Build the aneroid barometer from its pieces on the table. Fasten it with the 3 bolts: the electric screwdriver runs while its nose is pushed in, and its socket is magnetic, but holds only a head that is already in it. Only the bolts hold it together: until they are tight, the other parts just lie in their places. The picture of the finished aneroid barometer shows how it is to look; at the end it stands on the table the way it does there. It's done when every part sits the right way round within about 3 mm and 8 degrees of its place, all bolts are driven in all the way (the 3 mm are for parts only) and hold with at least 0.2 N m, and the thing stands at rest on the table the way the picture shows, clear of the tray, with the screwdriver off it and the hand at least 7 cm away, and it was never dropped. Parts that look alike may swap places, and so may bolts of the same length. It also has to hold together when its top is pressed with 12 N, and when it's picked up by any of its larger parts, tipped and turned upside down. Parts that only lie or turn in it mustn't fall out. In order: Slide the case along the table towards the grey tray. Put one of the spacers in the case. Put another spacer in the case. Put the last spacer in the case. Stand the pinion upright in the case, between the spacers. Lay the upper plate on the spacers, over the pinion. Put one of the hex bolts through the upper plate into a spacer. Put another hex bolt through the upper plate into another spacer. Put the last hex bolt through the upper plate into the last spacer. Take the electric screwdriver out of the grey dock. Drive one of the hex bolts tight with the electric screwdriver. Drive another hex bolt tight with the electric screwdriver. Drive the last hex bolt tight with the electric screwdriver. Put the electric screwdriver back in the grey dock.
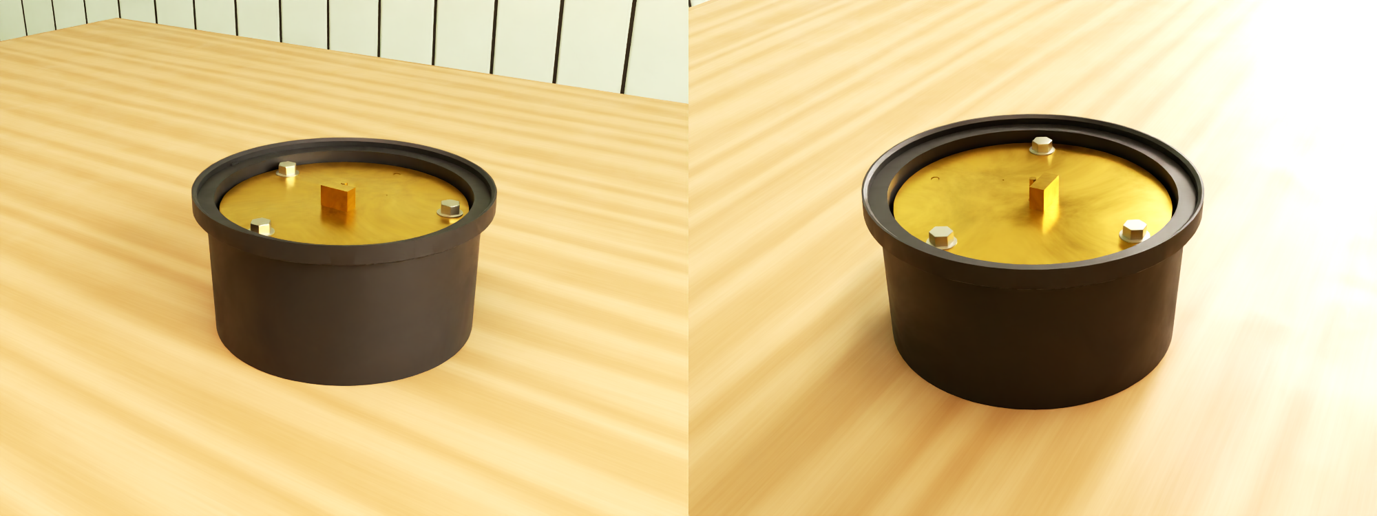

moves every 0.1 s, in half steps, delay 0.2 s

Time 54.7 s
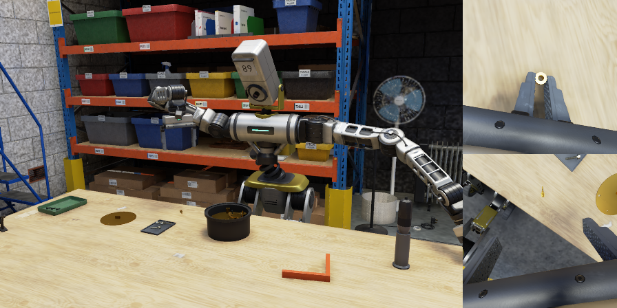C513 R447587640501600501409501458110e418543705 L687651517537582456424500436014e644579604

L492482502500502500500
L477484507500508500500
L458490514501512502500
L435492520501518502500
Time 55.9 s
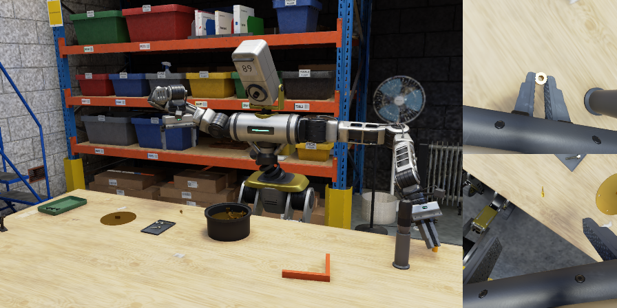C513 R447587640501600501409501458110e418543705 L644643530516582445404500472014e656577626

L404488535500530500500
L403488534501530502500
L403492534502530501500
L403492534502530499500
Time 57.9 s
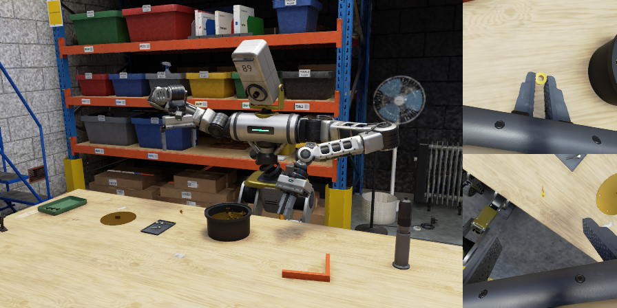C513 R447587640501600500409501458110e418543705 L535629566458582461433501574014e628569590

L402490536500530500500
L404486535500530500500
L405488533501530502500
L405492533501530502500e417490480
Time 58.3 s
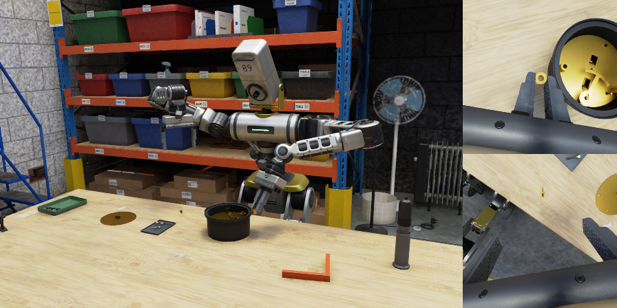C513 R447587640501600501409501458110e418543705 L513627574451582472450500587014e611567582

L403498534500528500500
L407506531500526500500
L414518528501526502500
L433530521501522502500e437516497
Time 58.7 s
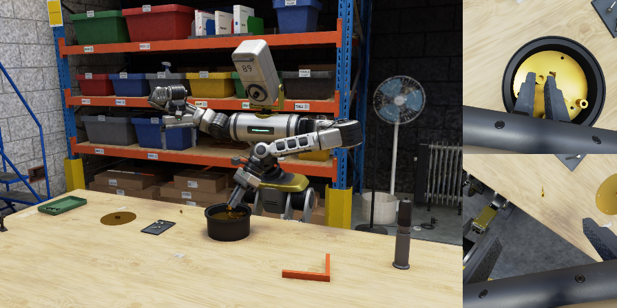C513 R447587640501600500409501458110e418543705 L492627581446582483470500595014e592566578

L454538513498514501500
L474538505498506501500
L490534501
L498524499
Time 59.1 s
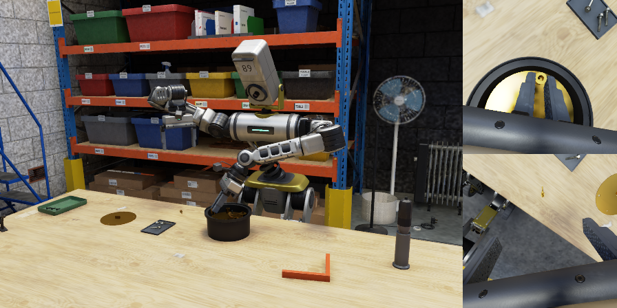C513 R447587640501600500409501458110e418543705 L481634585444582489481500598014e581570577

L500514500
hold
hold
L502500499
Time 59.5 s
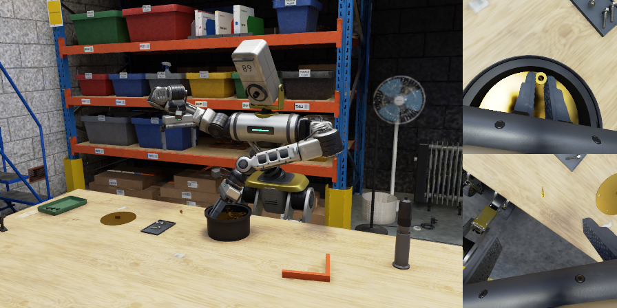C513 R447587640501600501409501458110e418543705 L481638584444582489481500598014e580572577

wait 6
L500504500
L500506500
L498506501
L498504501
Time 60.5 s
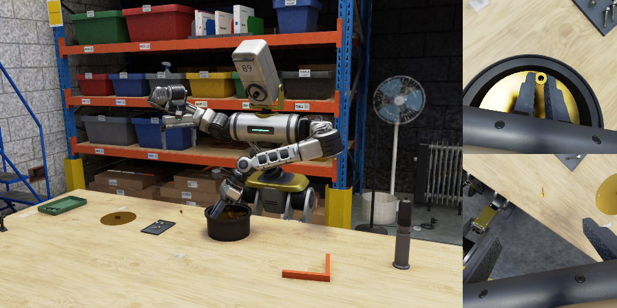C513 R447587640501600501409501458110e418543705 L481639584444582489481500598014e580573577

hold
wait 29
R500502500 L500502500500502500515
R500506500502500499500 L500502500500502500506
R499512498504502501500
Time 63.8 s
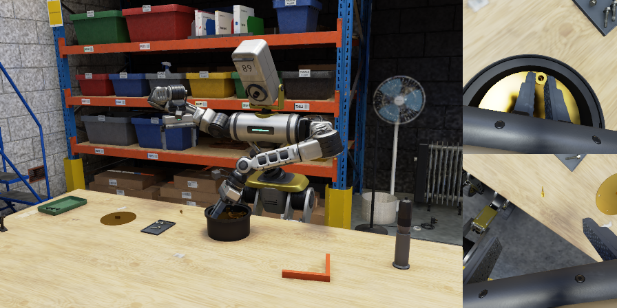C513 R447587640501600500409501458110e418543705 L481639584443582489481500598014e580573577

R499530496512504505500 L500494500
R500552494519504509497 L502484499
R502572491526506511500 L505468496502498499500
R502586491533508514460e515484419 L514454492501494498500
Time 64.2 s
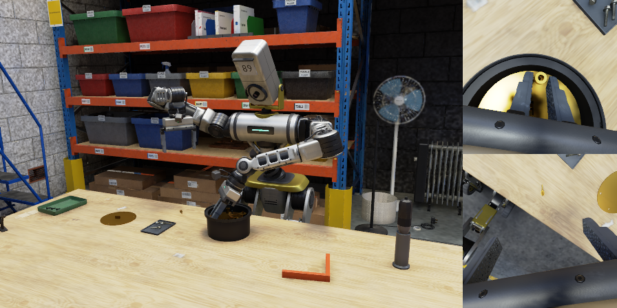C513 R447592639499600507408502460110e419542699 L481638585443582489482500598020e580573577

R500594494535508515460 L537454485501488496500e532462501
R498596492535508515460e509526400 L560462477502482493500
R496598495535510513460 L577468464504476491500
R498600494537510512460 L587472457503474489500
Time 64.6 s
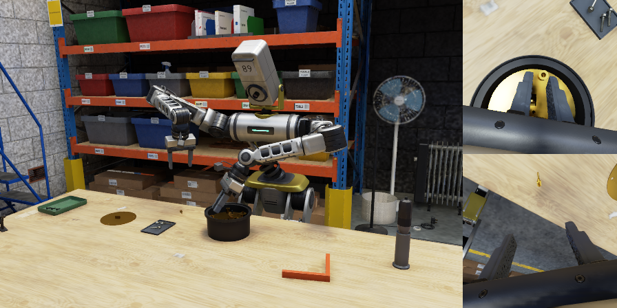C513 R447608638491595529406501465067e421540685 L485630583445583487477500597020e584567577

R500594492536508511489 L594474457505472488500
R499588490534508509500 L594476459505472488500e569480516
R496574493527506509500 L594476459505472488500
R495556497521504507500 L594476459507470488506
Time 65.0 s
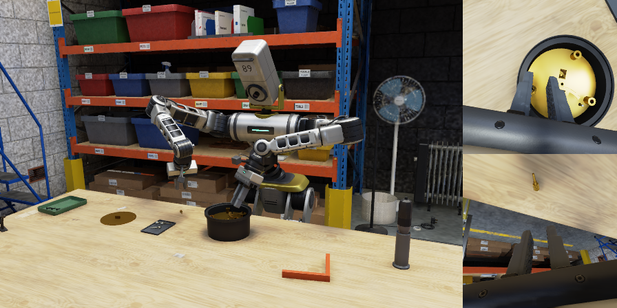C513 R447632636485580558404502473020e427554658 L506623573456587479456499590020e603561580

R498534499511502503500 L599476460507470490500
R499518498505502503500 L601476461507472490507e567492531
R500506500 L599476462507472490500
L595476461507472490507
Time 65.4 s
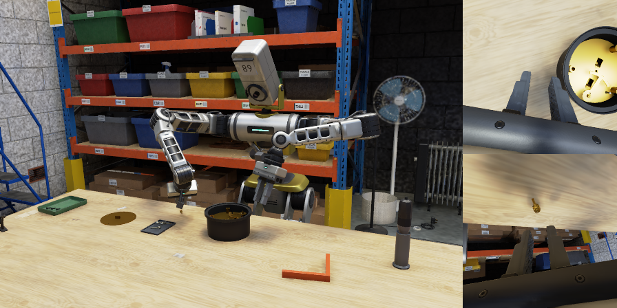C513 R446642635484571569403501476020e431562650 L527618564468591475438500578033e618559586

L592480459510470491500
L594484457510470491508
L593482455508472492500e536500525
L593480455509472493500
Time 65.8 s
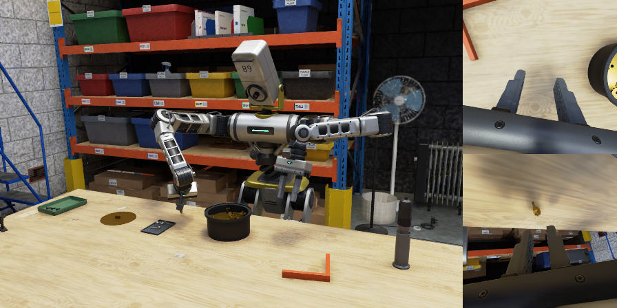C513 R446643635484571569403501476020e431562650 L548613556480595476422499563048e629561592

L595480454510470493500
L598480456510470493500
L597474454511472495500
L597472454511472495505
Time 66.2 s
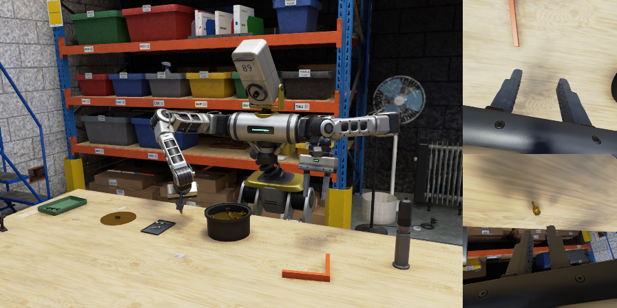C513 R446643635484571569403501476020e431562650 L569609546489597480411500545048e635562597

L597472454511472495500
L596474456511472495500e499490502
L596476458512472497497
L596476456512470497500
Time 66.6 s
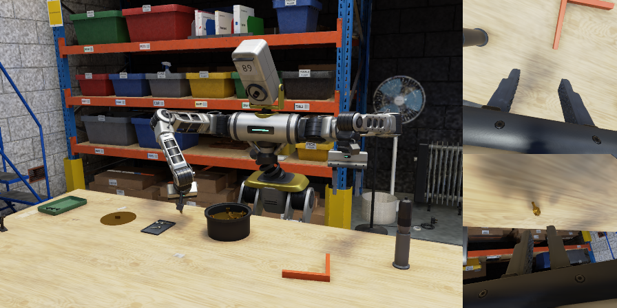C513 R446643635484571569403501476020e431562650 L590603536496599487403499525053e637561599

L594478457512470497500
L587478461510474497500
L576480466508478498500
L560486470508482498500
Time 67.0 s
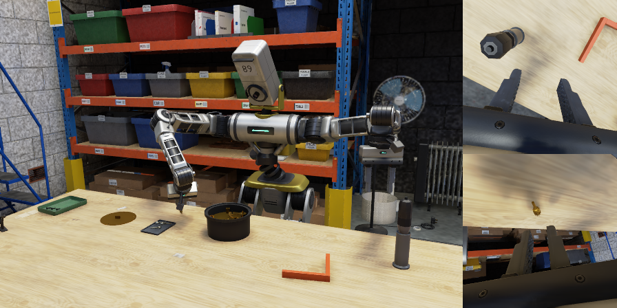C513 R446643635484571569403501476020e431562650 L611598527499600495400499503050e633559596

L536492479504488499500
L516498489501494498500
L505498496
hold
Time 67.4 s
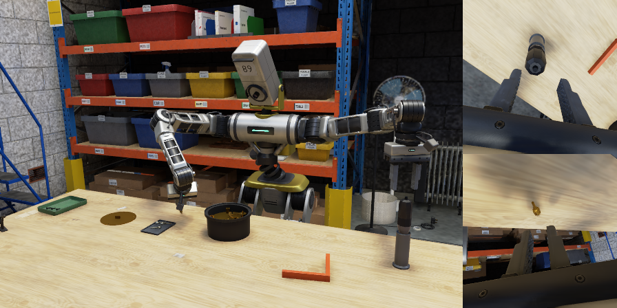C513 R446643635484571569403501476020e431562650 L621595522499600500400499492050e627557592

hold
hold
hold
hold
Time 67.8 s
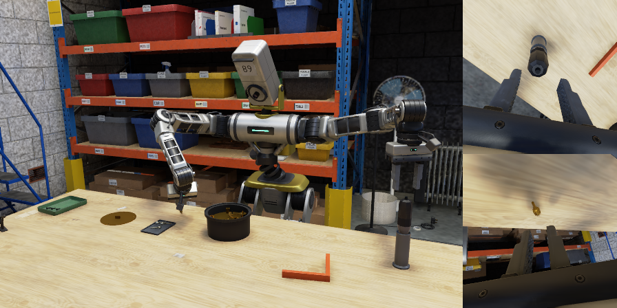C513 R446643635484571569403501476020e431562650 L622595521500600500400500491050e627557592

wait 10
R500502500
R500504500500498500500
R499512498
R501524498500498500500e499524496
R502534499500498500500
R500534500 L500500500
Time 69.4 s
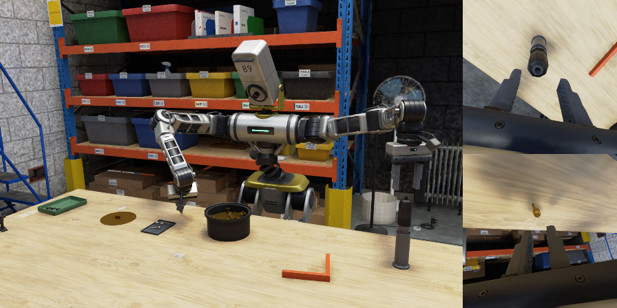C513 R446645635483571569403501475020e431564650 L622595521500600500400500491050e627557592

R500528500
R500518500
R500510500
hold
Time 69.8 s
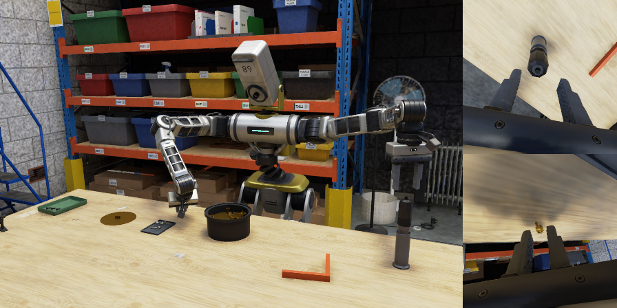C513 R446651635482571569403501475020e431568648 L622595521500600500400500491050e627557592

R500502500
R500502500500500500480
hold
hold
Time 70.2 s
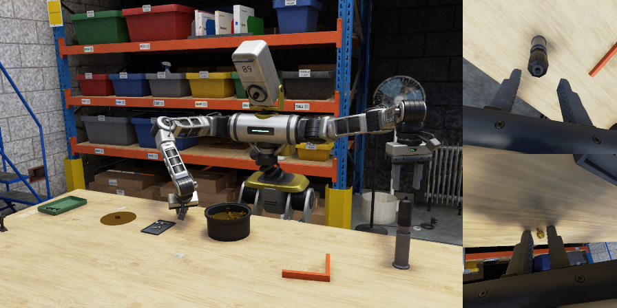C513 R446652635482571569403501474019e431569648 L622595521500600500400500491050e627557592

hold
hold
hold
hold
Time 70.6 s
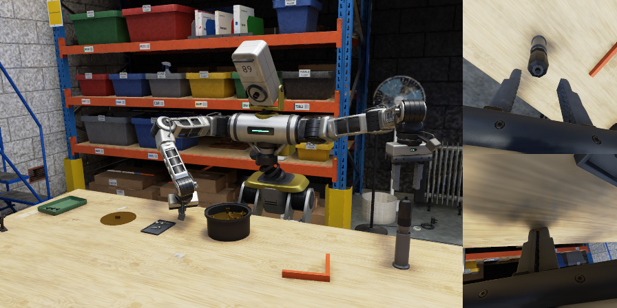C513 R446652635482571569403501475002e431569648 L622595521500600500400500491050e627557592

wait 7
R500496500
R500490500
R503482497496498499500
R509474489489496497500
R521468478479494493500
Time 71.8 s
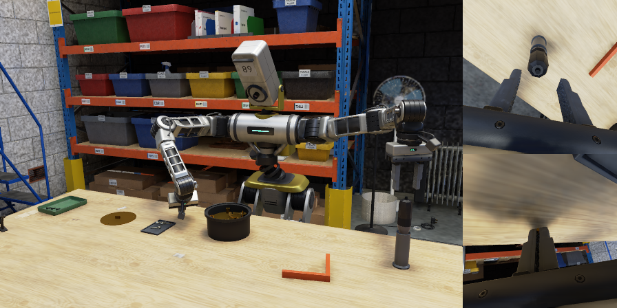C513 R447650635482571568403501474002e431567649 L622595521500600500400500491050e627557592

R539460462466492489500
R554454447454490484500
R562448441449486481500
R563446436446486478500
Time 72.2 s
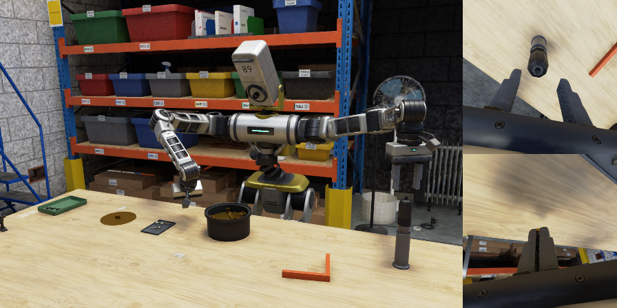C513 R454642627485587547405501468002e428559654 L622595521500600500400500491050e627557592

R562446433443486476500
R562446433445486474500
R566448438444484472500
R566454440446484470500
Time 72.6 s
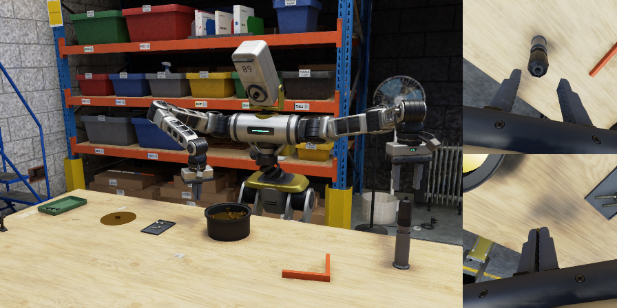C513 R468630613498600507410501457002e425553661 L622595521500600500400500491050e627557592

R563466436446486470500
R561480435448486469500
R559490438449484467500e482534511
R554502441453486467500
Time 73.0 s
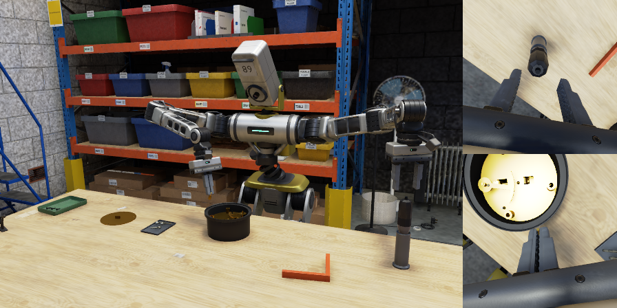C513 R480623601518594472414501448002e422554666 L622595521500600500400500491050e627557592

R547518453461488474500
R536532467473492478500
R520542482484496488500
R508548492493498496500
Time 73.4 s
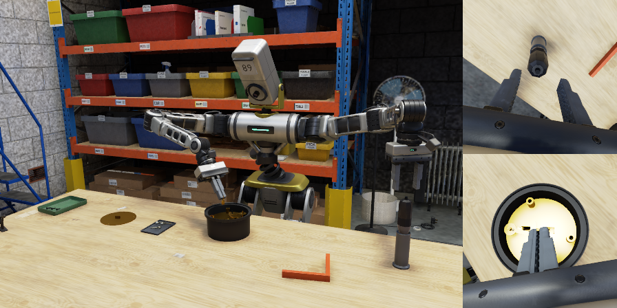C513 R492625588542573446421501439002e419566666 L622595521500600500400500491050e627557592

R501542498
R500532500
R501518502
R501508504
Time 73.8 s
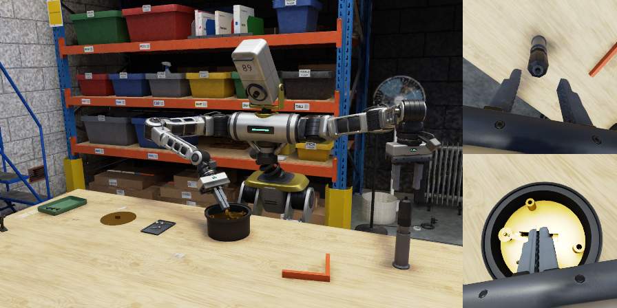C513 R493633587544571444421500439002e419572665 L622595521500600500400500491050e627557592

hold
hold
hold
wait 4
R502502499
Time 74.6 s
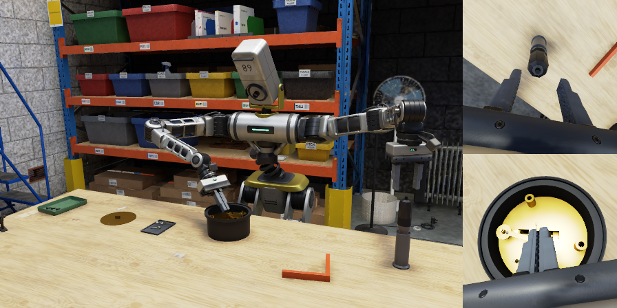C513 R494634588543571444421500439002e419573665 L622595521500600500400500491050e627557592

R504504499
R504504499
R504504501
Re501496498
hold
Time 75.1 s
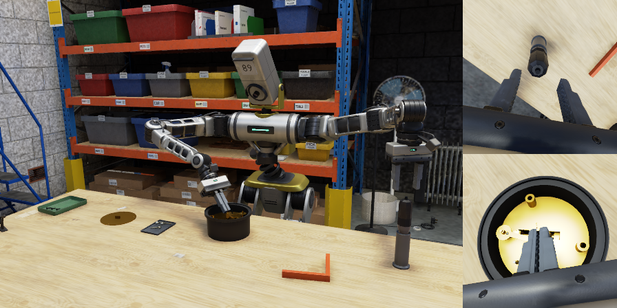C513 R494635588543571444421500439002e420574664 L622595521500600500400500491050e627557592

hold
R502500499
hold
hold
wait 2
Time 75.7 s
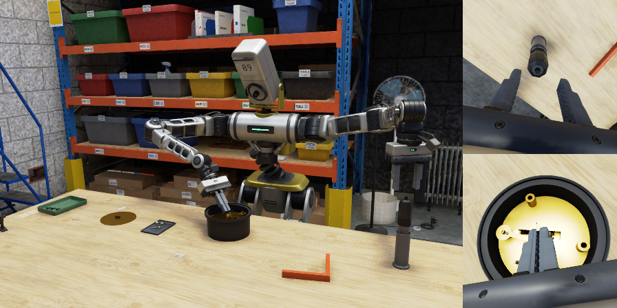C513 R494635588543571444421500439002e420573664 L622595521500600500400500491050e627556592

R501500502499494498500
R501500502500484500500
R501500502502478499500
R500500500502476499500
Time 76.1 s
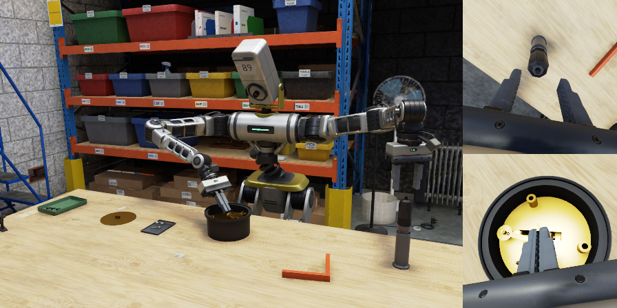C513 R495635588546570446423501436002e420572664 L622595521500600500400500491050e627556592

R500500500500484500500
R501502502
R501506502
R500508500
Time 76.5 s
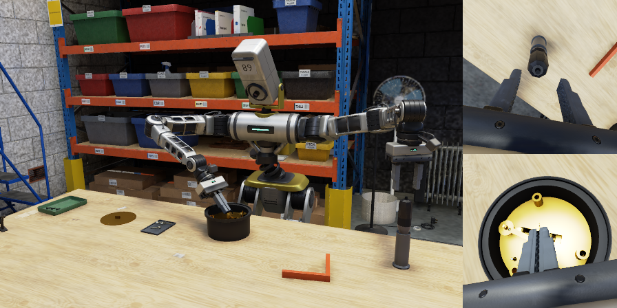C513 R495635588553570452432501426002e421569663 L622595521500600500400500491050e627556592

hold
hold
hold
hold
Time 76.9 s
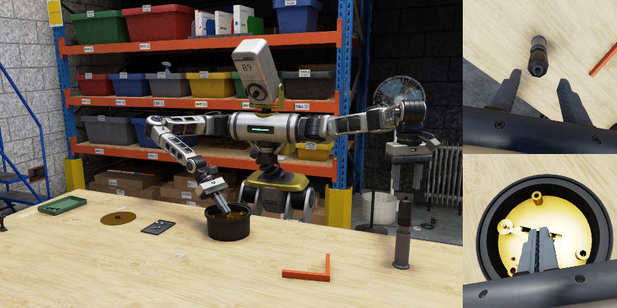C513 R495636587553571452432501426002e421569663 L622595521500600500400500491050e627556592

hold
hold
hold
R501500502500498500500
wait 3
R500500500500500500515
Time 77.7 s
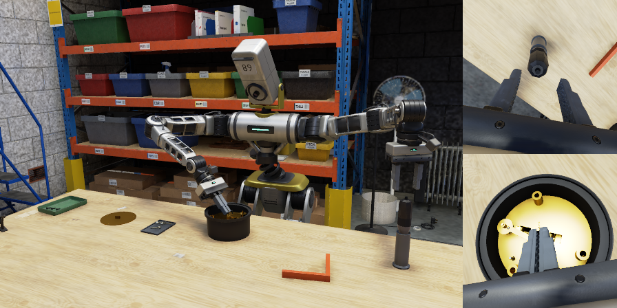C513 R495636588553570453433501426002e421569663 L622595521500600500400500491050e627556592

R501500502500500500508
hold
hold
R499498498
R499492498
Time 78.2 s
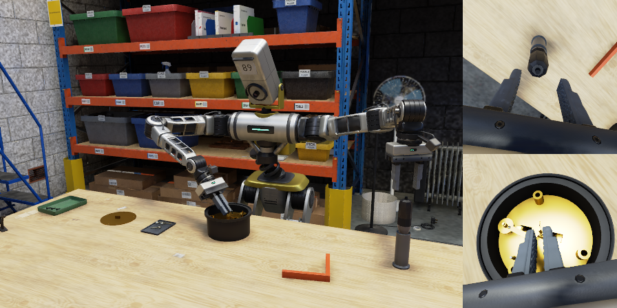C513 R495636588553570453433501426010e421569663 L622595521500600500400500491050e627556592

R499482498502500501500
R501468498505500505500
R507460496512500513500
R512464492524500526500e539440456
